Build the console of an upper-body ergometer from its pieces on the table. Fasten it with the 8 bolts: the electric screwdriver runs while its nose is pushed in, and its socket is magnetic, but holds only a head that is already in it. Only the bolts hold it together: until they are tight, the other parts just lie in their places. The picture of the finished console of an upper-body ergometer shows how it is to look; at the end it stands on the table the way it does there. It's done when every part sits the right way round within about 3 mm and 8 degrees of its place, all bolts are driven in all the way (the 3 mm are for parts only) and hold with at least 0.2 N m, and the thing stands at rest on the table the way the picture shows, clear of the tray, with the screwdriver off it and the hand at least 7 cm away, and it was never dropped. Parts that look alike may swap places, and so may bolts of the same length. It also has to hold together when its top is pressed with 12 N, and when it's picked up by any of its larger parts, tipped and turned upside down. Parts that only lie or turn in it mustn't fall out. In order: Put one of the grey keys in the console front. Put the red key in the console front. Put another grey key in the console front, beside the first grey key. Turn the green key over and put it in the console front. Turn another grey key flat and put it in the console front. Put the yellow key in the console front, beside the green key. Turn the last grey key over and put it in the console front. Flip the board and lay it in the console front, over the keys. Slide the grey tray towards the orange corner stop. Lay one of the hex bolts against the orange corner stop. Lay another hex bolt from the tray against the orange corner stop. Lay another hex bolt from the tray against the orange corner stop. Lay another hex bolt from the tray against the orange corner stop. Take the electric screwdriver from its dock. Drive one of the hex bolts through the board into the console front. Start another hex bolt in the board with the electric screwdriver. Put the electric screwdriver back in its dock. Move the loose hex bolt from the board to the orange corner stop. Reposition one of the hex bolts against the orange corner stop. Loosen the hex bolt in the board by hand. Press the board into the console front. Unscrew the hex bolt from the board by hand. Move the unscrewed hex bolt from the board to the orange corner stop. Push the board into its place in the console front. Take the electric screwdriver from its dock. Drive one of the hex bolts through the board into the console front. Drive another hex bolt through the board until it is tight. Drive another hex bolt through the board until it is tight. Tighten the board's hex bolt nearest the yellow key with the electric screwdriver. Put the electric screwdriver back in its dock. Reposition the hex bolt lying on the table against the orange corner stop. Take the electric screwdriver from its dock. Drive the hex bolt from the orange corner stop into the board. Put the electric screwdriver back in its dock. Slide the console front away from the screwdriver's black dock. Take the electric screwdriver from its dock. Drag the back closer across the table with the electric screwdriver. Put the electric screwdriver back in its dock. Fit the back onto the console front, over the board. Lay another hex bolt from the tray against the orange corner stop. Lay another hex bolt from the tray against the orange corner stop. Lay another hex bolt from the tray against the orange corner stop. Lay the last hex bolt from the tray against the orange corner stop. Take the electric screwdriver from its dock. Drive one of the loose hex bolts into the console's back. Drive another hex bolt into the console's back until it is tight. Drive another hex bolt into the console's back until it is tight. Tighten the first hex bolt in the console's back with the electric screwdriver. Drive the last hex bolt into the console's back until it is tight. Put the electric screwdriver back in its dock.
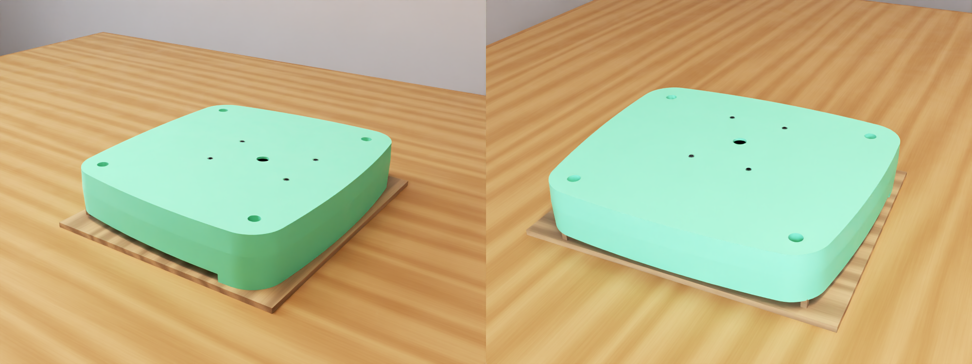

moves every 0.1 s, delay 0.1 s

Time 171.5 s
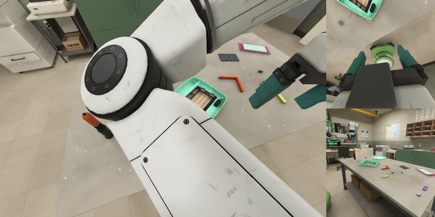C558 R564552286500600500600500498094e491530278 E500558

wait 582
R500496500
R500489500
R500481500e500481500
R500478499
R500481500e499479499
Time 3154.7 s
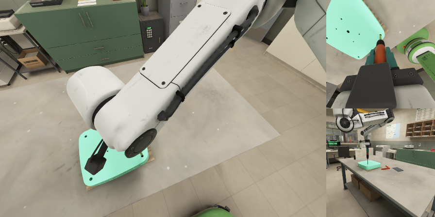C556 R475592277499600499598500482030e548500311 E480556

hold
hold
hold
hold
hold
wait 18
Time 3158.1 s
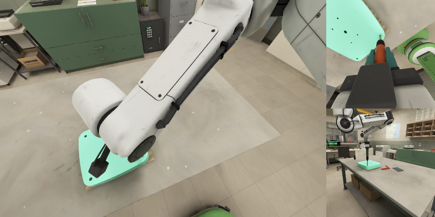C556 R475597276500600499598500483030e545503311 E480556

hold
hold
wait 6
R500498501
R500499501
R500500501
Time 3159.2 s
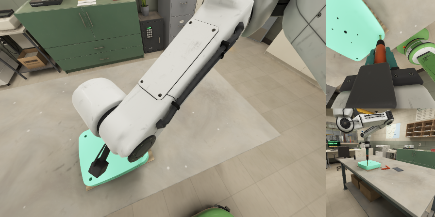C556 R475597277500600499598500482030e545503311 E480556

R500502500
R500502500
hold
R500501500
R500501500
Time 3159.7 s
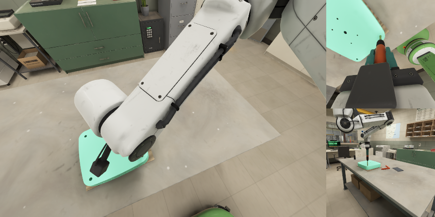C556 R475598277500600499598500482030e545504311 E480556

R500502499
R501502499
R501502500
R500501500
R500501500
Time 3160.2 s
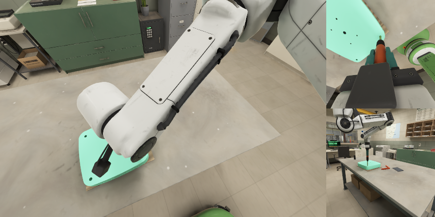C556 R475600277500600499598500483030e545505312 E480556

R500499500
hold
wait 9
R500499499
R500499498
hold
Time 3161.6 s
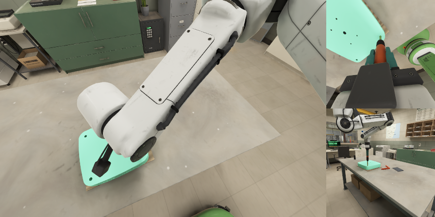C556 R475600277500600499598500482030e545505312 E480556

R501499499
R501499500
R501499501
R501499502
hold
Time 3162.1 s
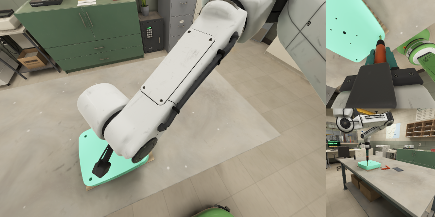C556 R475600277500600499598500483030e545505312 E480556

R500499501
R499499500
R498499500
R498499499501500500500
hold
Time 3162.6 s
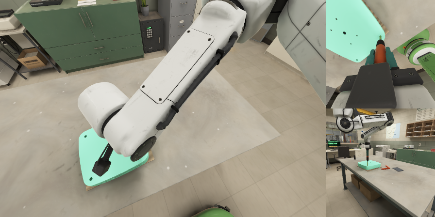C556 R475600277500600499598499482030e545505312 E480556

R500498498
hold
R501498498
R501499499
R502499500
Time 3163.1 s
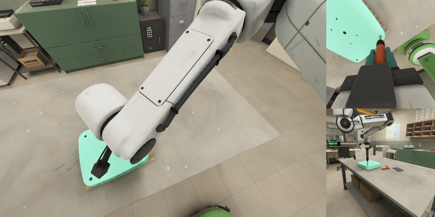C556 R475600276500600500598500482030e544505312 E480556

R501500501
hold
hold
R499502500
R499503500
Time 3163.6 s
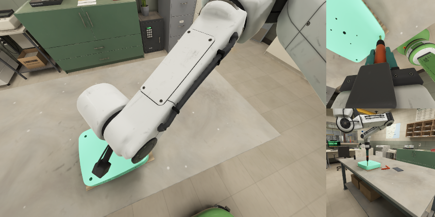C556 R475600277500600500598500482030e545506312 E480556

R500502500
R500501500
R500501500
R500502500
R500499500
hold
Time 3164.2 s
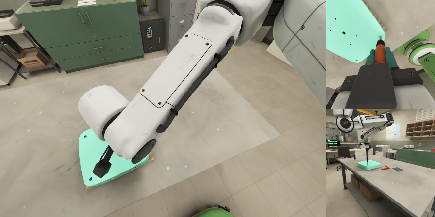C556 R475601277500600500598500482030e544507312 E480556

hold
hold
hold
R500499500
hold
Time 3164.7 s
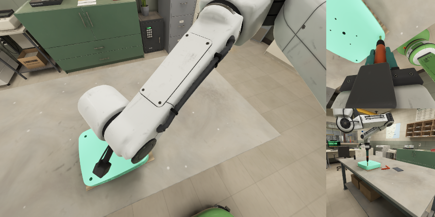C556 R475601277501600499598499482030e544506312 E480556

hold
R500498500
R500495500
hold
R500500500
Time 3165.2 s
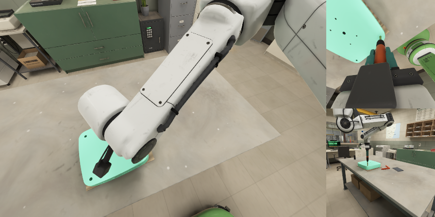C556 R475600277500600500598500482030e545506312 E480556

hold
hold
hold
hold
hold
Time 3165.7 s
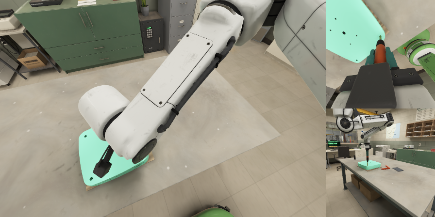C556 R475601277500600500598500482030e545507312 E480556

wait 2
R500498499
R500497499
R500497498
hold
R500499498499500500500
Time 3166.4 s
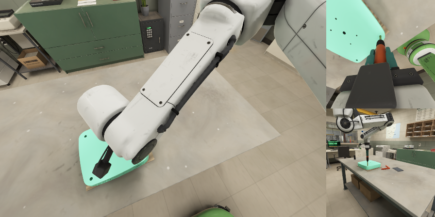C556 R475600277500600500598500482030e544506312 E480556

R501500499
R501501499
R501502499
R500499500500500500500
R500497499499500500500
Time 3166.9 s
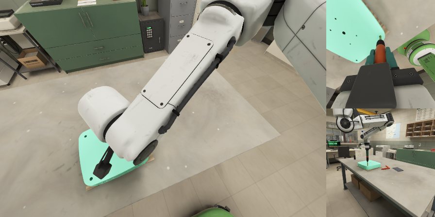C556 R475601276500600500598500482030e544507312 E480556

hold
R500499499
hold
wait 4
R500498498
R500497498
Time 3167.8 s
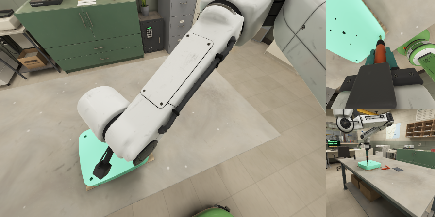C556 R475601276500600500598500482030e544506312 E480556

hold
R499499498498500500500
R499501498
R500499500500500500500
R501498499499500500500
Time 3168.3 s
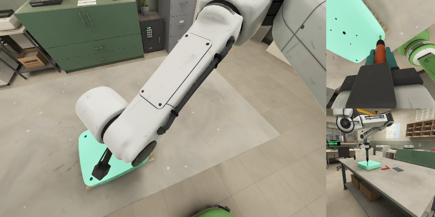C556 R475601276501600501598500482030e544506312 E480556

hold
R500499499
hold
hold
hold
